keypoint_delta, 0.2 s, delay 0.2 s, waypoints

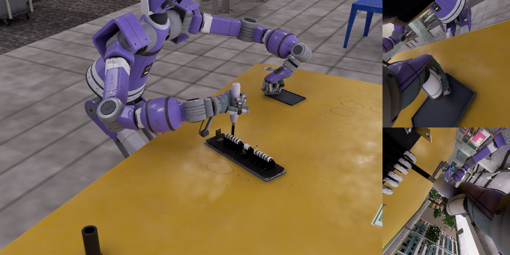R 186 741 1504, 100 8 -5, 5 5 100, 0, tips 35 65 102, 20 40 65, 5 39 65, -10 37 59. L 318 906 1932, -6 100 -2, 97 6 23, 0, tips 18 -41 106, 19 -54 107, 6 -45 63, -10 -43 56. Base. Camera 905, -2 48 88, 100 3 0

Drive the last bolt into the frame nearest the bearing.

R499502501501498500501498500t500501500i501506493m500508494r499507494 L500502500502501501502501501t500496498i501503498m500500500r500500500 B500500500
